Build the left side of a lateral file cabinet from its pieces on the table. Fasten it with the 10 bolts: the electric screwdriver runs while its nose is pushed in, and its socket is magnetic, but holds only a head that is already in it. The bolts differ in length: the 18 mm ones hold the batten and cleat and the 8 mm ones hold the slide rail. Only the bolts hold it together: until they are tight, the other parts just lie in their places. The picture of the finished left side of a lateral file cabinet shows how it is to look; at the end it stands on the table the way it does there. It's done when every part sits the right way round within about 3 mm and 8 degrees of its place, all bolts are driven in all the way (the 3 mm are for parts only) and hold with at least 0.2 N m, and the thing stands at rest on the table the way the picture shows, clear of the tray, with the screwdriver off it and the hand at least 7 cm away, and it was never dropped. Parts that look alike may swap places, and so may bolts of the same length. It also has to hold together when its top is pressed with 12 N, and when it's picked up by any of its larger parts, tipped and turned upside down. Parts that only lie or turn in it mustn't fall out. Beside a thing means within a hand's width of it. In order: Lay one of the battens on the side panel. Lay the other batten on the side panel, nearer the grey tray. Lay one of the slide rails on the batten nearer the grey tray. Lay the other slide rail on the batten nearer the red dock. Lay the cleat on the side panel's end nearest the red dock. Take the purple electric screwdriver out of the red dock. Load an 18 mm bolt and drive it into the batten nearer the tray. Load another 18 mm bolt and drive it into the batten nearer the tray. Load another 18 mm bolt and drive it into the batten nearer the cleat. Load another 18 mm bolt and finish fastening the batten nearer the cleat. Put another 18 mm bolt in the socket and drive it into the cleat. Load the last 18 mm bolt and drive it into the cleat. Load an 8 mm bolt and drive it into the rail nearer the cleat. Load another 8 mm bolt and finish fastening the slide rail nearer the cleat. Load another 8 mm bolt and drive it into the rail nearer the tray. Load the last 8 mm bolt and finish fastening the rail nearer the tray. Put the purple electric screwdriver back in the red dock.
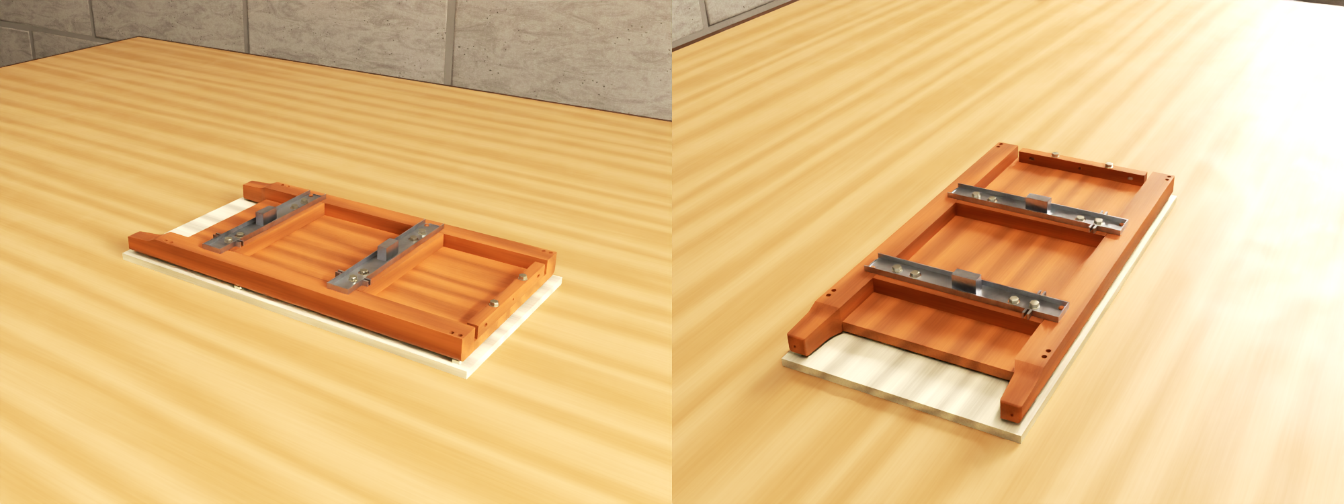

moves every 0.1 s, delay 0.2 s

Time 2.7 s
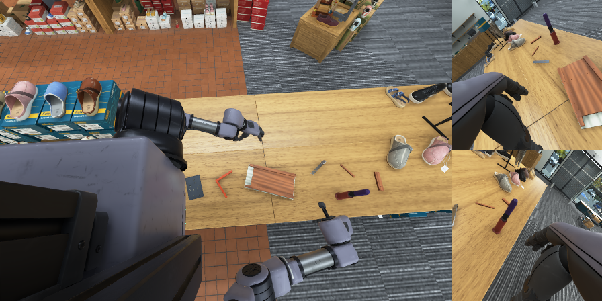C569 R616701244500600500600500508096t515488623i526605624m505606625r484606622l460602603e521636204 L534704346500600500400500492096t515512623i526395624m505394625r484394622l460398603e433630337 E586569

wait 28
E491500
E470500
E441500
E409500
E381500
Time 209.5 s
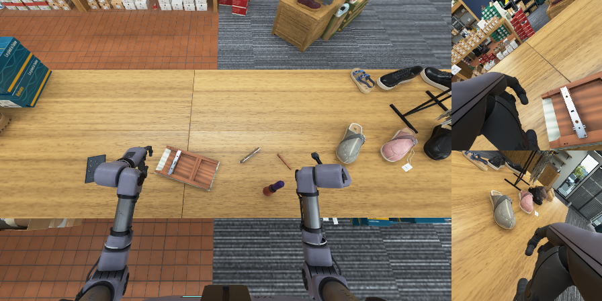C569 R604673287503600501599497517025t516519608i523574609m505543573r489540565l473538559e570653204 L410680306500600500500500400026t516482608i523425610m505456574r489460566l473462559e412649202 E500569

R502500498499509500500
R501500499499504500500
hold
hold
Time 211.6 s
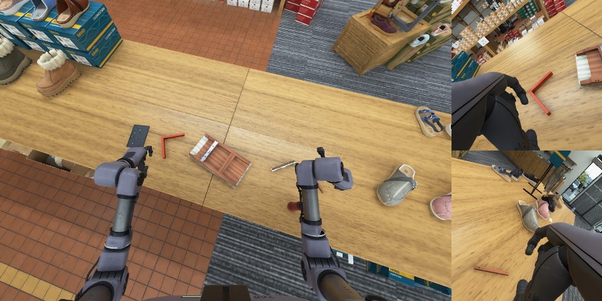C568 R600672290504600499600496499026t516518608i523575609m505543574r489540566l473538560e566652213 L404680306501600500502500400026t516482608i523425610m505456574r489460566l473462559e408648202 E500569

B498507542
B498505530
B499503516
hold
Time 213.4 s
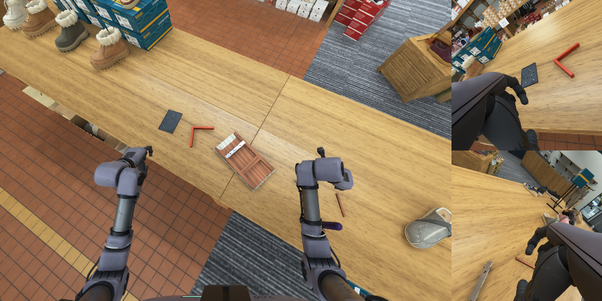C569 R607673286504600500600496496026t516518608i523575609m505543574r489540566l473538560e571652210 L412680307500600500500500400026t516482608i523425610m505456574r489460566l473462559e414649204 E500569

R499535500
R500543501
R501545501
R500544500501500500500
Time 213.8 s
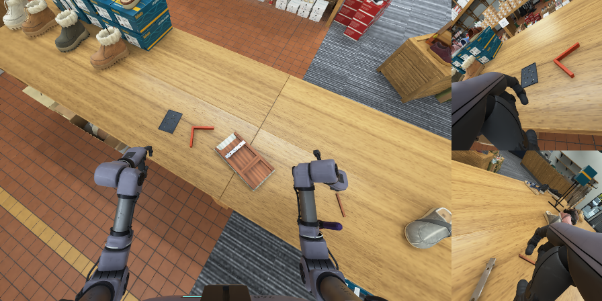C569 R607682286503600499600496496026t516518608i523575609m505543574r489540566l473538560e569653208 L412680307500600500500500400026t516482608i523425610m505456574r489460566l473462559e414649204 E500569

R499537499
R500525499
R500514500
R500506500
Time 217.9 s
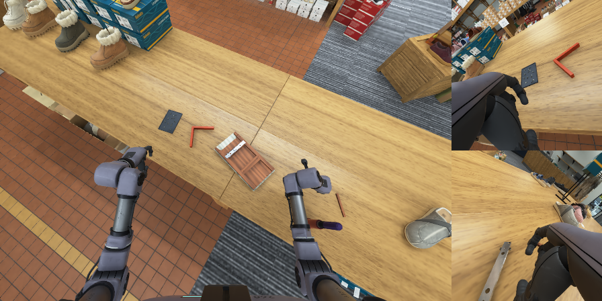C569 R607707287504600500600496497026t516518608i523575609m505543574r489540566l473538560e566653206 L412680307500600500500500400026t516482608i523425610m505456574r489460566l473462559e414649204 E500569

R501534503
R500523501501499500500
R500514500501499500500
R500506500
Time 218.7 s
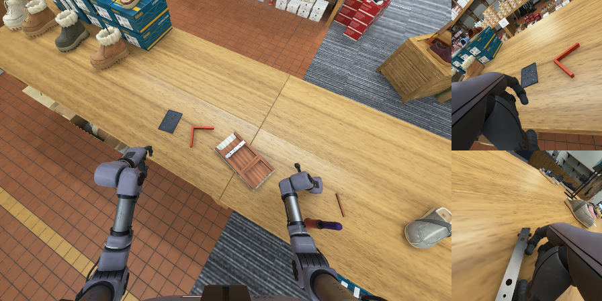C569 R608723289503600500600497501026t515519607i523575609m505543574r489540566l473538560e565653211 L412680307500600500500500400026t516482608i523425610m505456574r489460566l473462559e414649204 E500569

R500496505
R500496504
R500496505
R499497505
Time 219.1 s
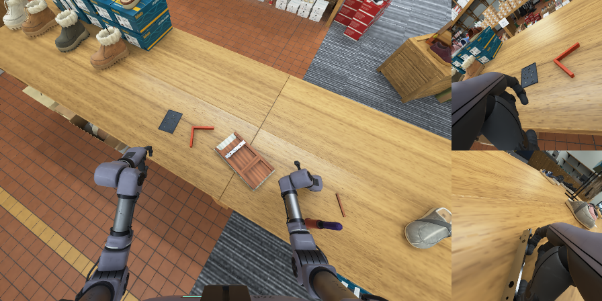C569 R608722291503600501600497501026t516518609i523575609m505543574r489540566l473538560e565653213 L412680307500600500500500400026t516482608i523425610m505456574r489460566l473462559e414649204 E500569

R499497506
R499498506
R499499507
R499499508
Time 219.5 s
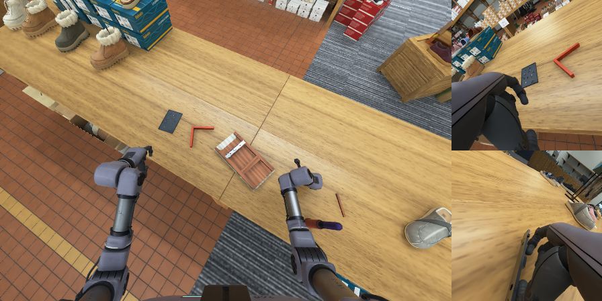C569 R607721294503600501600497501026t516518609i523575609m505543574r489540566l473538560e564653215 L412680307500600500500500400026t516482608i523425610m505456574r489460566l473462559e414649204 E500569

R499499508
R499499508
R499492503
R498482498500501500500
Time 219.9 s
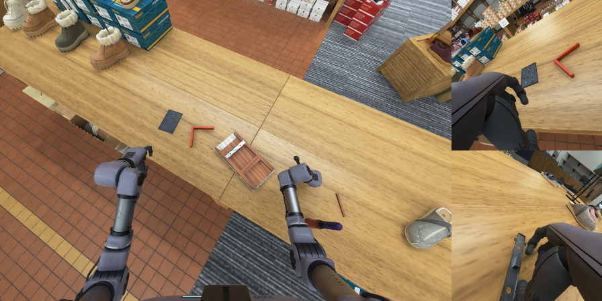C569 R607720297503600500600497501026t516518609i523575609m505543574r489540566l473538560e564653218 L412680307500600500500500400026t516482608i523425610m505456574r489460566l473462559e414649204 E500569

R498473492500502500500
R497468488500503500500
R497472488500504500500
R497481491499504500500
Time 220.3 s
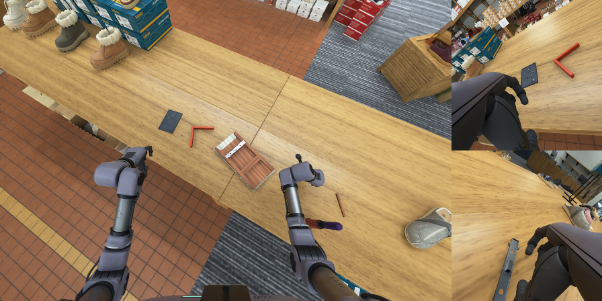C569 R606712295503600501600497499026t516518609i523575609m505543574r489540566l473538560e564653216 L412680307500600500500500400026t516482608i523425610m505456574r489460566l473462559e414649204 E500569

R498490495
R500495498500501500500
hold
hold
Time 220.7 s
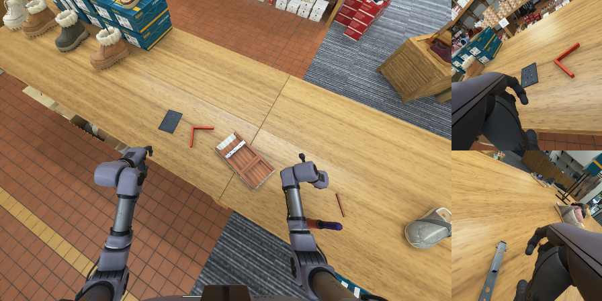C569 R605704292503600500600497495026t516518609i523575609m505543574r489540566l473538560e564653212 L412680307500600500500500400026t516482608i523425610m505456574r489460566l473462559e414649204 E500569

hold
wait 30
R501505503t500504500i500497500
R503514510500498500500t500502500i500499500
R504524515500496500500t500505499i500496499m500500499r500500498l500500499
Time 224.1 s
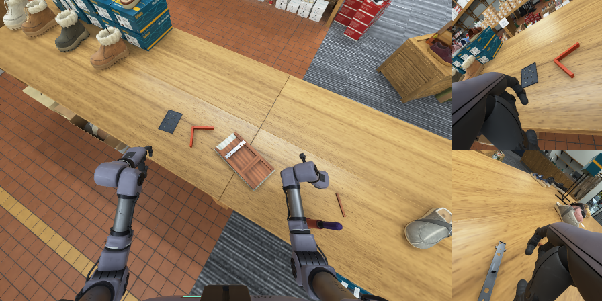C569 R605704292503600500600497494026t516518609i523575609m505543574r489540566l473538560e564653212 L412680307500600500500500400026t516482608i523425610m505456574r489460566l473462559e414649204 E500569

R505533517500496500500t500507498i499494498m500500497r500500497l500500497
R504534514500497500500t500508498i499493498r500500497
R503526509500498500500m500500497r500500497l500500497
R502517504t501504500i500497500m500500497r500500497l500500498
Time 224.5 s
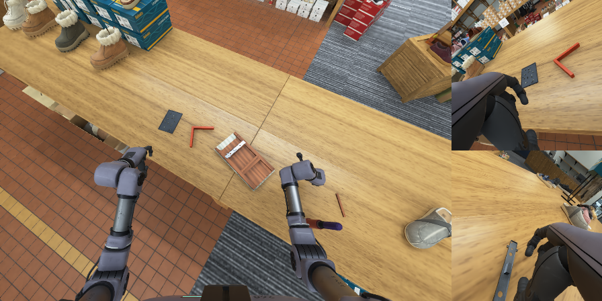C569 R607714297503600500600497498019t516523608i523570609m505544573r489540565l473538558e564653218 L412680307500600500500500400026t516482608i523425610m505456574r489460566l473462559e414649204 E500569

R501509501t500495502i500504502m500500503r500500503l500500503
R501503500
hold
hold
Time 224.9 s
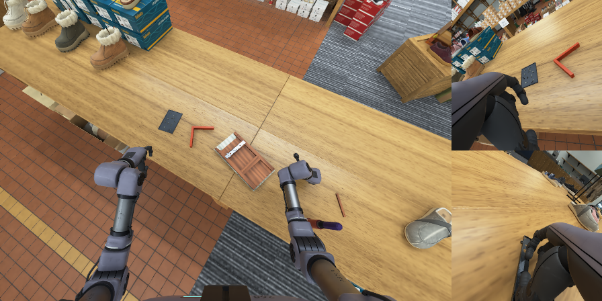C569 R608722300503600500600497500011t516529607i523566608m505543570r489540562l473538556e564652223 L412680307500600500500500400026t516482608i523425610m505456574r489460566l473462559e414649204 E500569

R500500500
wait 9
Rt500503500i500497500
Rt500505500i500495500
hold
Ri500495500
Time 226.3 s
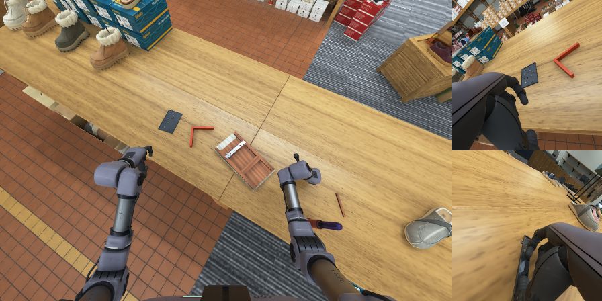C569 R608722300503600500600497500017t516525609i523569609m505544574r489540566l473538559e564652223 L412680307500600500500500400026t516482608i523425610m505456574r489460566l473462559e414649204 E500569

Ri500495500
Rt500501500i500495500
Rt500502500i500495500
Rt500503500i500495500
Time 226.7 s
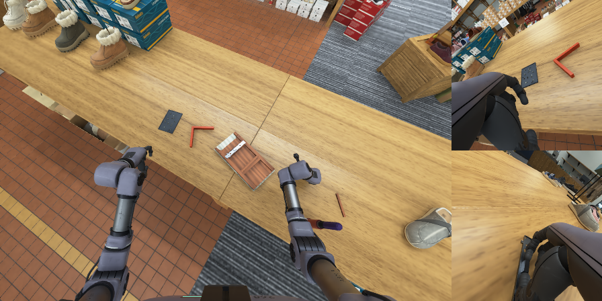C569 R608722300503600500600497500010t516528609i522562610m505544574r489540566l473538559e564652223 L412680307500600500500500400026t516482608i523425610m505456574r489460566l473462559e414649204 E500569

Rt500504500i500499500
Rt500501499i500498499
Rt501504497i500496497m500500498r500500498l500500498
Rt501507496i500492495m500500497r500500497
Rm500500497l500500497
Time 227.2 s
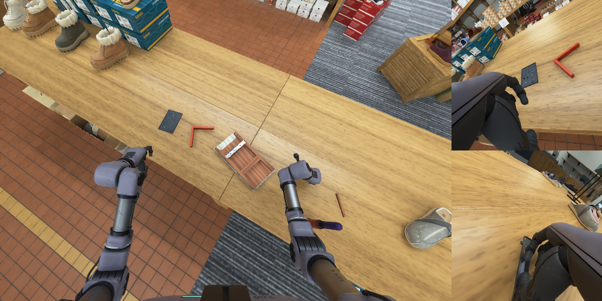C569 R608722300503600500600497500007t516530609i522559610m505544574r489540566l473538559e564652223 L412680307500600500500500400026t516482608i523425610m505456574r489460566l473462559e414649204 E500569

Rt501508497i499492496m500500497r500500497
Rm500500497r500500497l500500498
Rm500500497l500500498
Rm500500497r500500497l500500498
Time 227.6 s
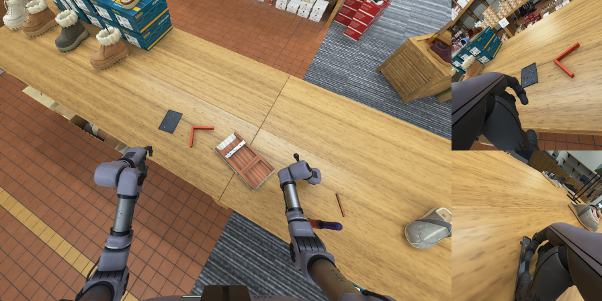C569 R608722300503600500600497500005t515531608i522558609m505544570r489540562l473538556e564652223 L412680307500600500500500400026t516482608i523425610m505456574r489460566l473462559e414649204 E500569

Rm500500497l500500498
Rm500500497r500501497l500501498
Rm500500497l500501498
Rr500501498l500501498
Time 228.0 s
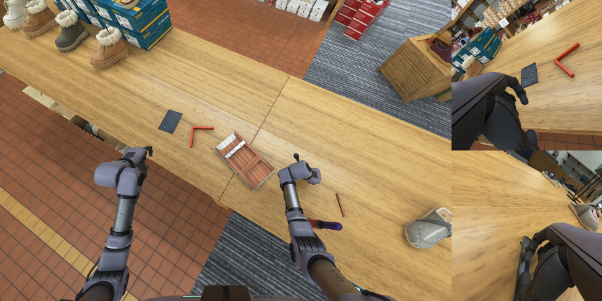C569 R608722300503600500600497500005t515531608i522558609m505544566r489540559l473538554e564652223 L412680307500600500500500400026t516482608i523425610m505456574r489460566l473462559e414649204 E500569

Rm500501498r500501499
Rr500501499l500501499
Rr500501499
Rl500501499
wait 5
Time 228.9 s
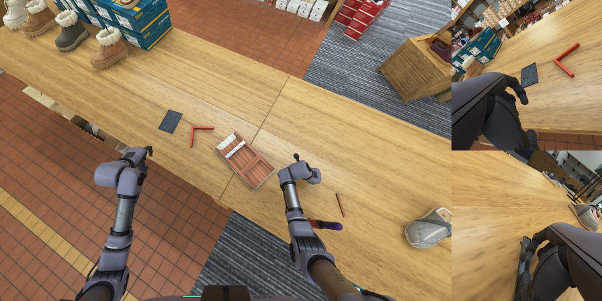C569 R608722300503600500600497500006t515531608i522558609m505545563r488543556l472540551e564652223 L412680307500600500500500400026t516482608i523425610m505456574r489460566l473462559e414649204 E500569

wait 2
R500499501
R500498501
R500497500
R499495500
R495491501500498500500
R490487502500495500500
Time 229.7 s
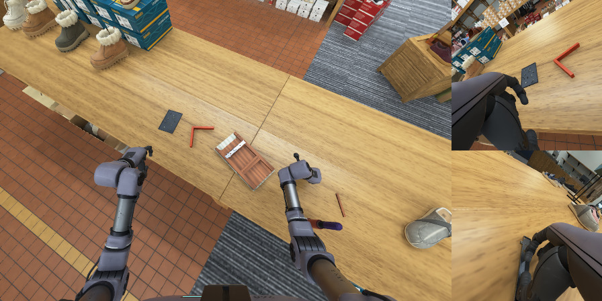C569 R608722300503600500600497500006t515531608i522558609m505545563r488543556l472540551e564652223 L412680307500600500500500400026t516482608i523425610m505456574r489460566l473462559e414649204 E500569

R487488502500489500500
R487491502500484500500
R487494502500481500500
R487495504500481500500
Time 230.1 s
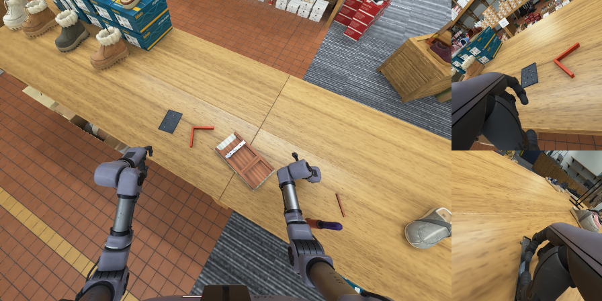C569 R604717301503600500600497509006t515531608i522558609m505545563r488543556l472540551e562653219 L412680307500600500500500400026t516482608i523425610m505456574r489460566l473462559e414649204 E500569

R487495504501481500500
R488496503501481500500
R488497502500481501500
R487496502500481501500
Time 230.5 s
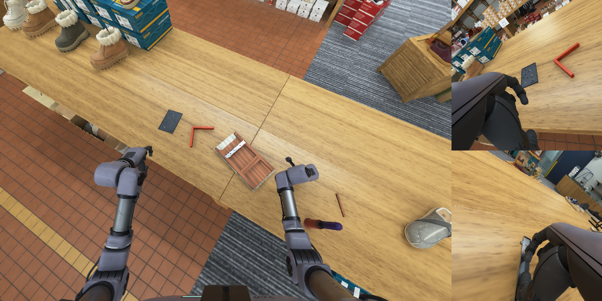C569 R599715302504600501593496537006t515531608i522558609m505545563r488543556l472540551e560654212 L412680308500600500500500400026t516482608i523425610m505456574r489460566l473462559e414649204 E500569

R486496502500481500500
R486497502500482500500
R487497502500481501500
R488497503501481501500
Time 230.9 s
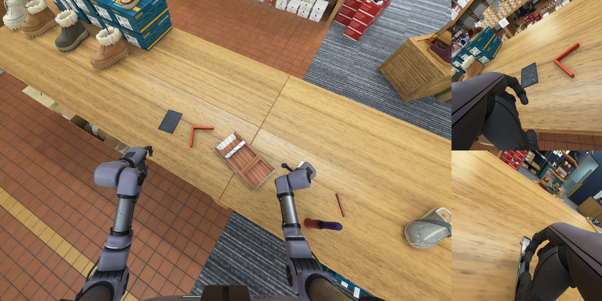C569 R593713303503600502579496561006t515531608i522558609m505545563r488543556l472540551e560654207 L412680307500600500500500400026t516482608i523425610m505456574r489460566l473462559e414649204 E500569

R488497503501481500500
R487497502500482500500
R486496502500481501500
R487497502500481501500
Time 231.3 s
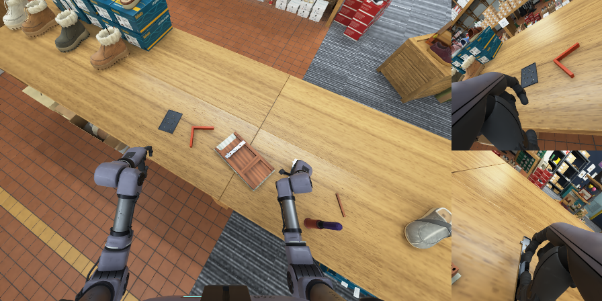C569 R587712304502600503558496581006t515531608i522558609m505545563r488543556l472540551e560654203 L412680307500600500500500400026t516482608i523425610m505456574r489460566l473462559e414649204 E500569

R488498502500481500500
R487498503500481500500
R487498503500481501500
R488497503500481501500i499491496
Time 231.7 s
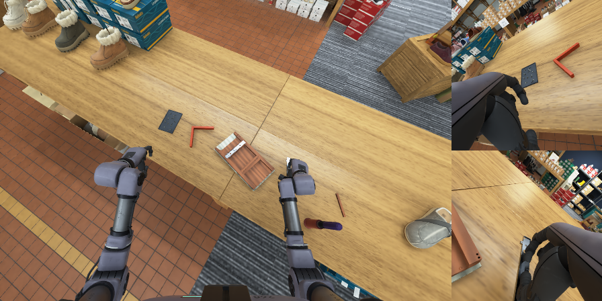C569 R581710305501600503533496594006t515531608i522558609m505545563r488543556l472540551e560654201 L412680307500600500500500400026t516482608i523425610m505456574r489460566l473462559e414649204 E500569

R488498503500481500500t502508498
R487498503500481500500
R486498503500481501500
R487499502500481501500
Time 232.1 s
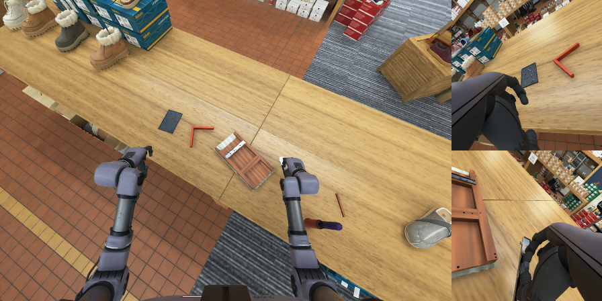C569 R576710306501600504505496600006t515531608i522558609m505545563r488543556l472540551e563654201 L412680307500600500500500400026t516482608i523425610m505456574r489460566l473462559e414649204 E500569

R487499502500481501500
R486498503500481501500
R487498503500482500500
R487498502500481500500
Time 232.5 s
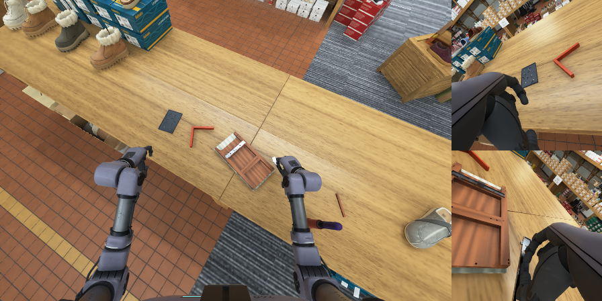C569 R570709307499600504476496597006t516531609i522558610m505545563r488543556l472540551e565653203 L412680307500600500500500400026t516482608i523425610m505456574r489460566l473462559e414649204 E500569

R487498502500481501500
R487499503500481501500
R487499503499481500500
R487499503499481500500
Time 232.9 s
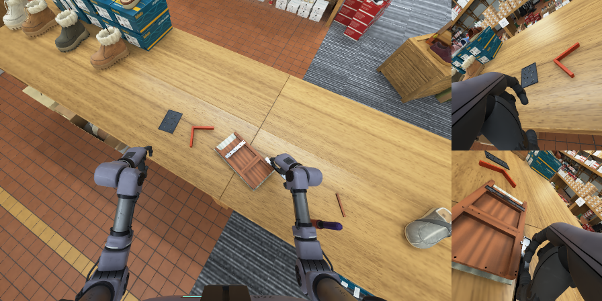C569 R564708309498600504450496586006t516531609i522558610m505545563r488543556l472540551e567653208 L412680307500600500500500400026t516482608i523425610m505456574r489460566l473462559e414649204 E500569

R488499503500482501500
R488499503500481501500
R487499504500481500500
R486500505500481500500
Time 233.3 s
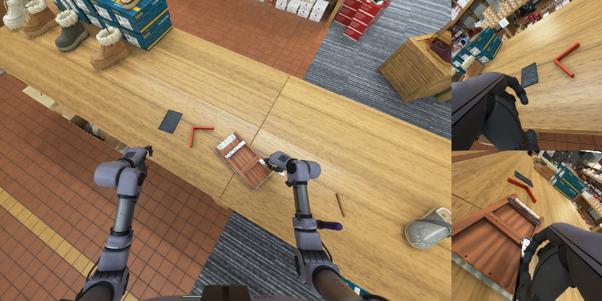C569 R558708310497600503427496569006t516531609i522558610m505545563r488543556l472540551e567653215 L412680307500600500500500400026t516482608i523425610m505456574r489460566l473462559e414649204 E500569

R486500504499481500500
R486499503499481500500
R486499503500481500500
R487499503500481500500
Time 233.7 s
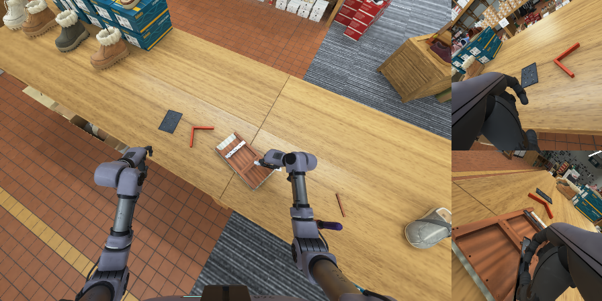C569 R552708311497600502411496545006t516531609i522558610m505545563r488543556l472540551e565652224 L412680307500600500500500400026t516482608i523425610m505456574r489460566l473462559e414649204 E500569

R487499503499481500500
R487500503499482500500
R487500502500482500500
R487500502500481500500
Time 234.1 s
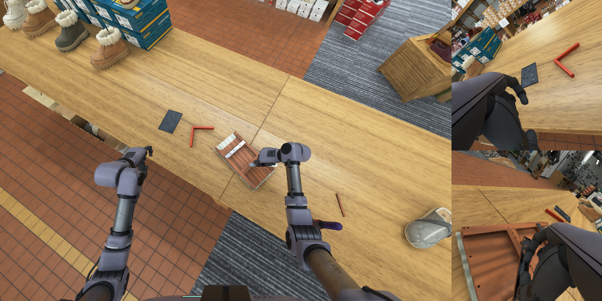C569 R546708313497600501402497518006t516531609i522558610m505545563r488543556l472540551e561650233 L412680307500600500500500400026t516482608i523425610m505456574r489460566l473462559e414649204 E500569

R487500503500481500500
R487500504500481500500
R487501503499481500500
R487501503499482500500
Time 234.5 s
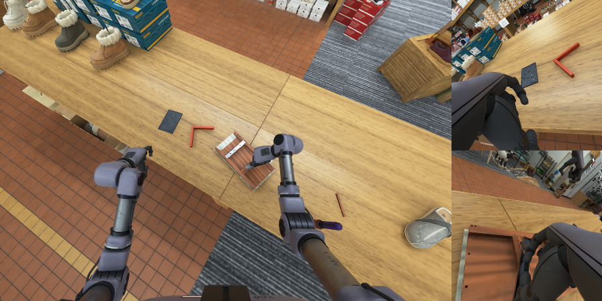C569 R541708314497600500401497489006t516531609i522558610m505545563r488543556l472540551e555647242 L412680307500600500500500400026t516482608i523425610m505456574r489460566l473462559e414649204 E500569

R487501503500482500500
R488501503500484500500
R489504502500488500500
R490505502500494499500
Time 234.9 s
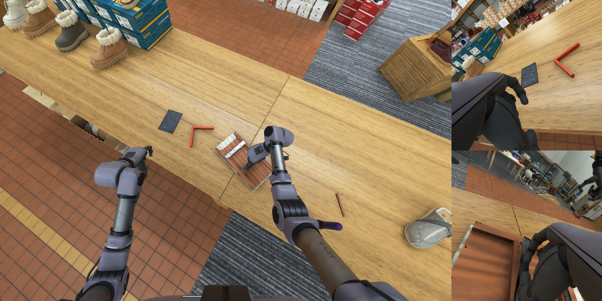C569 R535709315497600499408496462006t516531609i522558610m505545563r488543556l472540551e550641252 L412680307500600500500500400026t516482608i523425610m505456574r489460566l473462559e414649204 E500569

R493505500
R497503500500500500500
hold
hold
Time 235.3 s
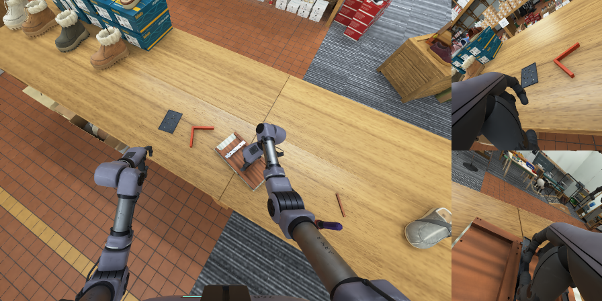C569 R531711316497600498412497452006t516531609i522558610m505545563r488543556l472540551e546638257 L412680307500600500500500400026t516482608i523425610m505456574r489460566l473462559e414649204 E500569

hold
hold
hold
hold
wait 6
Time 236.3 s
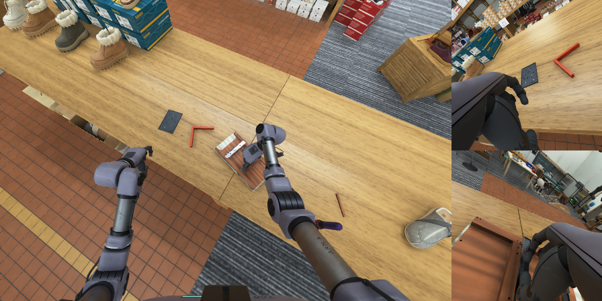C569 R531711316497600498412497452006t516531609i522558610m505545563r488543556l472540551e546638257 L412680307500600500500500400026t516482608i523425610m505456574r489460566l473462559e414649204 E500569

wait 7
R500502498499499500500
R501505495498498500500
R502507495
R501508497499499500500
R500506499
hold
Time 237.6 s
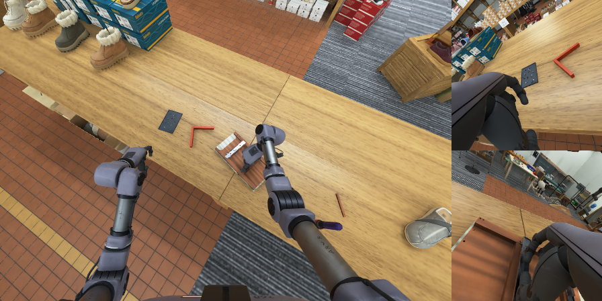C569 R531713314497600496413496451006t516531609i522558610m505545563r488543556l472540551e546637257 L412680307500600500500500400026t516482608i523425610m505456574r489460566l473462559e414649204 E500569

hold
hold
hold
hold
hold
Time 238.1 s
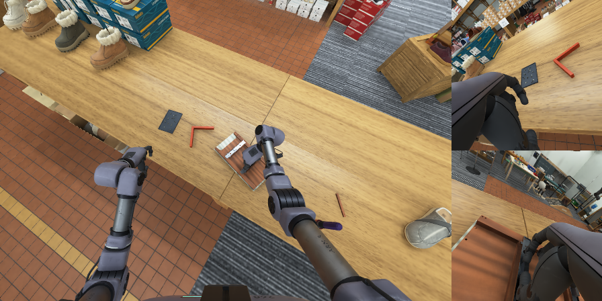C569 R531714314497600496413495450006t516531609i522558610m505545563r488543556l472540551e546636259 L412680307500600500500500400026t516482608i523425610m505456574r489460566l473462559e414649204 E500569

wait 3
Ri499492495
hold
hold
R500501500
R500501500499500500500
R501501500
R501502501
R500503500
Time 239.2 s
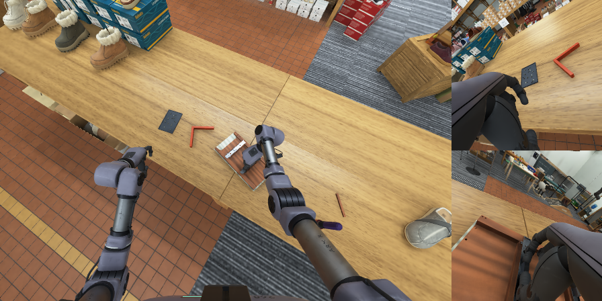C569 R531715314497600495413495450006t516531609i522558610m505545563r488543556l472540551e546636259 L412680307500600500500500400026t516482608i523425610m505456574r489460566l473462559e414649204 E500569

R499502500
R500502499
R500502499
hold
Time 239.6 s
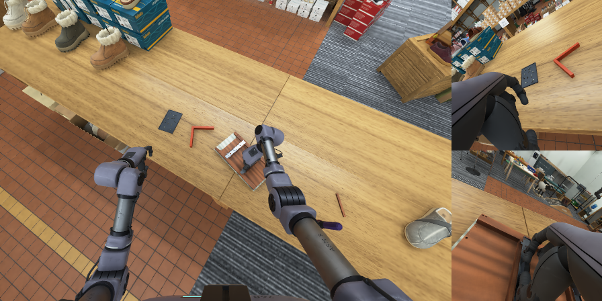C569 R531716314497600495414495450006t516531609i522558610m505545563r488543556l472540551e546635260 L412680307500600500500500400026t516482608i523425610m505456574r489460566l473462559e414649204 E500569

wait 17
R500502500t501505498i500495497
Rt500501499i500499499
Rt500499500i500500501
Ri500501500
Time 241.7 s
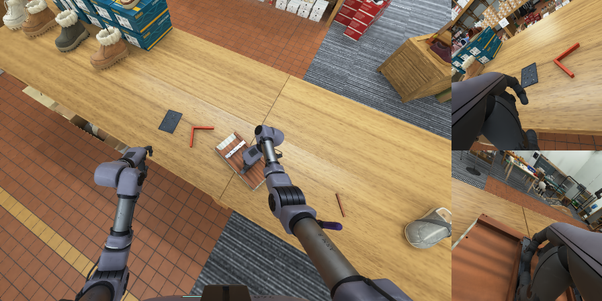C569 R531716314497600495414495450006t516531608i522558609m505545563r488543556l472540551e546635260 L412680307500600500500500400026t516482608i523425610m505456574r489460566l473462559e414649204 E500569

Rt500499500i500501500
Rt500499500i500501499
Rt500496501i500504500
Rt500492500i501509500m500499504r500499504l500499503
Rt501490501i501510500m500498507r500497506l501498505
Rt500491501m500498507r500498508l501498507
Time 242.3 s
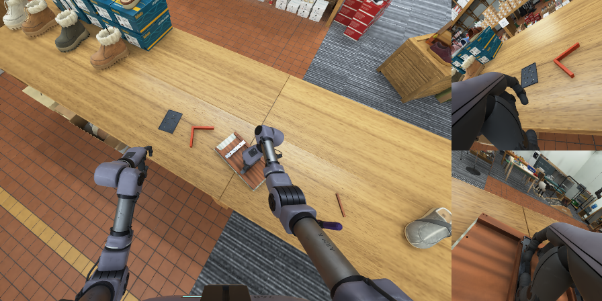C569 R531716314497600495413495450010t515528608i522561609m505545563r488543556l472540551e546635261 L412680307500600500500500400026t516482608i523425610m505456574r489460566l473462559e414649204 E500569

Rt500494500m500500506l500499505
Rm500501504r500500504l500500504
Rt500498500m500501503l500500502
Rt501500500
